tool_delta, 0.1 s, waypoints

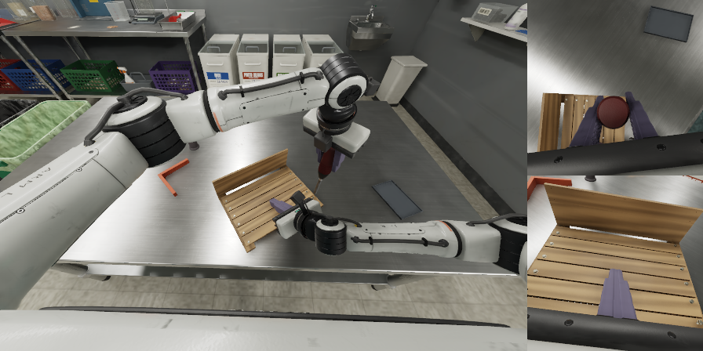R 36 530 309, -41 62 67, 85 0 52, 0. L 185 363 344, 25 94 23, 67 0 -74, 37. Base. Head 2 51. Camera 565, 0 78 63, 100 0 0

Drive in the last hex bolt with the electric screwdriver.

R496501502500497500500 L496500512500500498483 B500500500 E504500
